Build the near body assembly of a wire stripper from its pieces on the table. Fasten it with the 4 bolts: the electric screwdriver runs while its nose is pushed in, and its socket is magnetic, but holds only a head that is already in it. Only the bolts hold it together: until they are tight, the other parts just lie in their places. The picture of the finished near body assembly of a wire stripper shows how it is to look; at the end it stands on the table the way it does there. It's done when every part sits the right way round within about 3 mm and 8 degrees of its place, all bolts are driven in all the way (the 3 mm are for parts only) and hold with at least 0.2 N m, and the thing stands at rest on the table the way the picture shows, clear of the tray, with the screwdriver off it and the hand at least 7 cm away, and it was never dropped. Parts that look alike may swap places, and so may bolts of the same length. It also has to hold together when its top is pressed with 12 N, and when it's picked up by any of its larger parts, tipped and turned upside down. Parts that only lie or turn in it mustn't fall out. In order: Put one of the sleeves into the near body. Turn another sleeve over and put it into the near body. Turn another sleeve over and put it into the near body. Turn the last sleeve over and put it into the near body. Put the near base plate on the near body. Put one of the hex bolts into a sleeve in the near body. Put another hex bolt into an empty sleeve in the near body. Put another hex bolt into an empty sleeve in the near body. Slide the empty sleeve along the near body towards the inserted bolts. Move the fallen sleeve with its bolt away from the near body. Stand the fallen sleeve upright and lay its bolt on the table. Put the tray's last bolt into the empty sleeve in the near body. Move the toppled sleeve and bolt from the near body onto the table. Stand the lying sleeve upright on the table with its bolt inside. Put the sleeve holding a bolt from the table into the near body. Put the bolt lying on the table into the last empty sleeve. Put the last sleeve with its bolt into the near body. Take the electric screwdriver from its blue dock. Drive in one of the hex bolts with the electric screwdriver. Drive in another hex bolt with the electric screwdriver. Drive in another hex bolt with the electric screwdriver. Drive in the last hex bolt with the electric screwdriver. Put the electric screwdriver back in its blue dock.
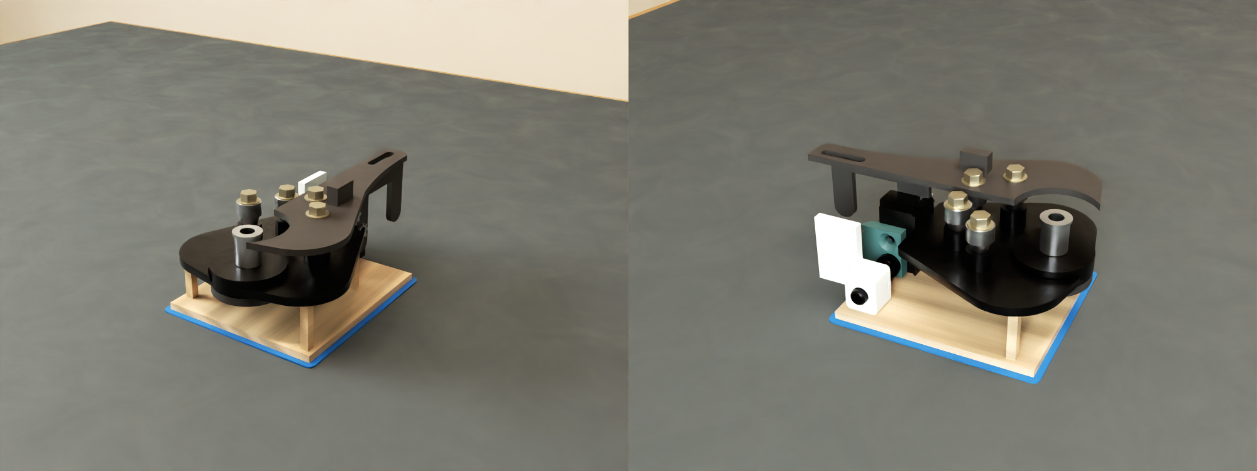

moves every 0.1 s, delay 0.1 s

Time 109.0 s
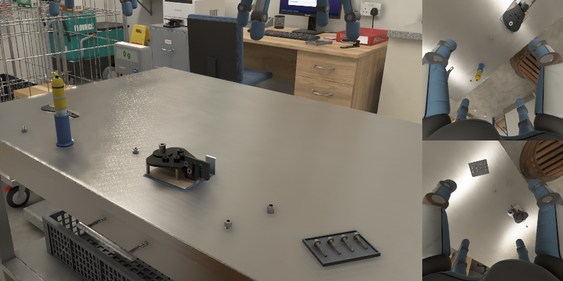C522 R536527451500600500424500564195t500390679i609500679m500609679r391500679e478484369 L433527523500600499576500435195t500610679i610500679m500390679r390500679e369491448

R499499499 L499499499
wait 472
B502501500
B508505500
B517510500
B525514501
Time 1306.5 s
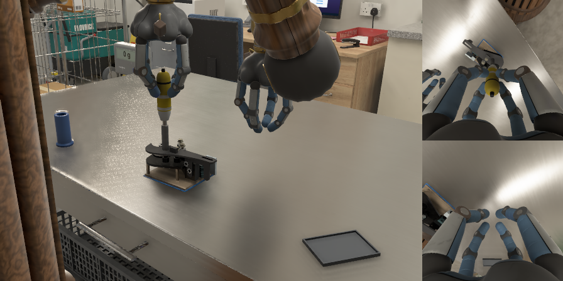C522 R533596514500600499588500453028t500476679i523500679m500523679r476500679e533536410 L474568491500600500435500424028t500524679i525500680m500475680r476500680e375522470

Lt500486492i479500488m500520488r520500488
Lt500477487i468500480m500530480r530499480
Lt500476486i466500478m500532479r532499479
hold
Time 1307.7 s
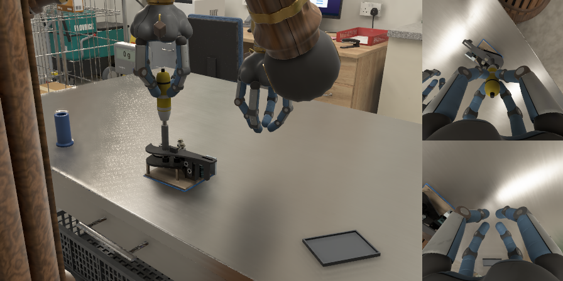C522 R533596514500600499588500453028t500476679i523500679m500523679r476500679e533536410 L474568491500600500435500424024t500522678i522499678m499477678r478501678e375522469

L499508499
L499509499m504532480r532497479
L498510500i471507481m509531480r533494479
L498510500i471506481m508531480r534495479
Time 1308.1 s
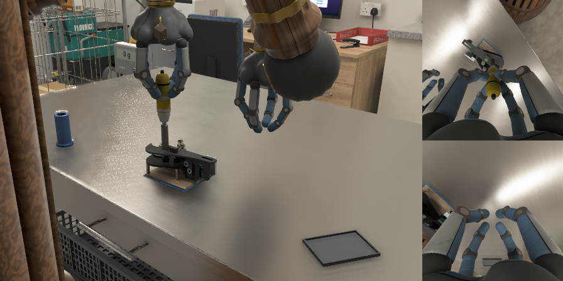C522 R533596514500600499588500453028t500476679i523500679m500523679r476500679e533536410 L474569491500600501436500423023t500521677i520495677m494478677r476504678e375522469

hold
L499509498
L499509498
hold
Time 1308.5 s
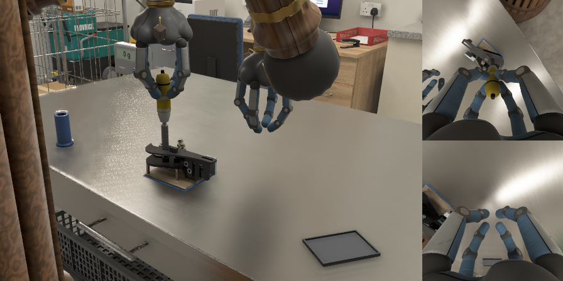C522 R533596514500600499588500453028t500476679i523500679m500523679r476500679e533536410 L474569492500600500436500424024t500521677i521497677m496478677r477503678e375522469

hold
hold
hold
Le511522473
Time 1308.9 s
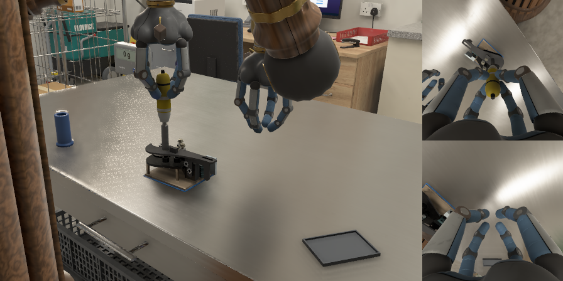C522 R533596514500600499588500453028t500476679i523500679m500523679r476500679e533536410 L474569491500600500435500424024t500521677i521497677m496478677r477503678e375522469

hold
hold
hold
hold
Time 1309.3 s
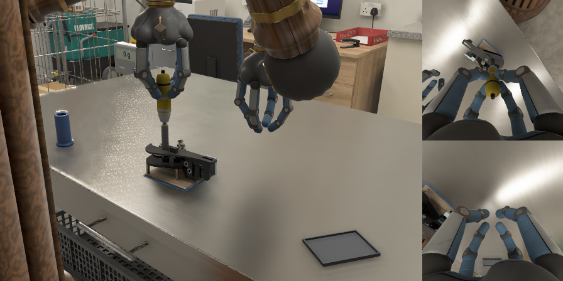C522 R533596514500600499588500453028t500476679i523500679m500523679r476500679e533536410 L474569491500600500435500424024t500521677i521497677m496478677r477503678e378527463

hold
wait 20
L498508498
L499502498
L500495499e500493508
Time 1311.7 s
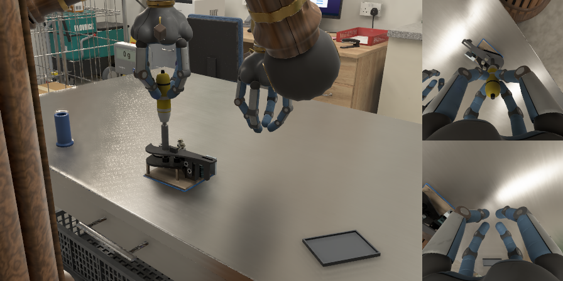C522 R533596514500600499588500453028t500476679i523500679m500523679r476500679e533536410 L474569492500600500435500424024t500521677i521497677m496478678r477503678e378527463

L499487499e497486517
L499482500e497481521
L508480505t500478487e504472527
L519484509e512466530
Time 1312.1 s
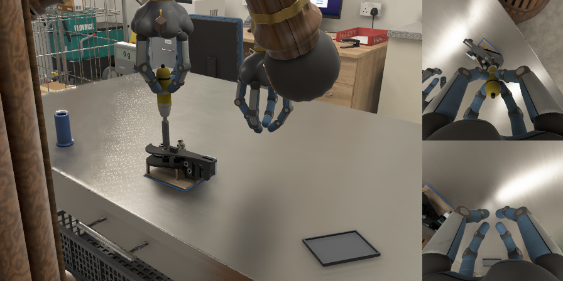C522 R533596514500600499588500453028t500476679i523500679m500523679r476500679e533536410 L475564492500600500435500424024t500521678i521497678m496478678r477503678e377519472

L521491511
L518495510
L510497505
hold
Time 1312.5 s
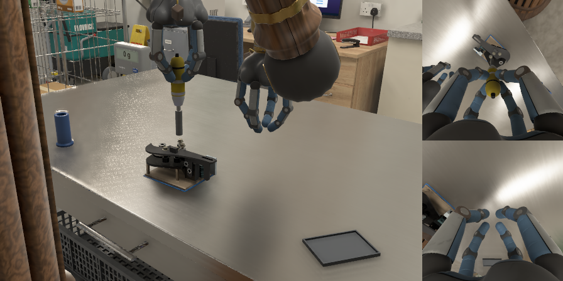C522 R533596514500600499588500453028t500476679i523500679m500523679r476500679e533536410 L484561497499600500435500424024t500521678i521497678m496478678r477503678e384512477

hold
hold
hold
hold
